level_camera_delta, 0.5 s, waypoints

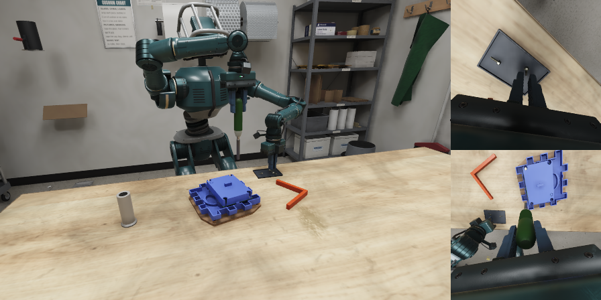R 40 142 779, 0 100 0, -89 0 -46, 30. L 201 435 932, 1 100 0, 79 -1 62, 10. Base. Camera 466, -1 35 94, 100 2 0

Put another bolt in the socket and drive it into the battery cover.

R500499500500500500470 L500518499500500501500 B500500500
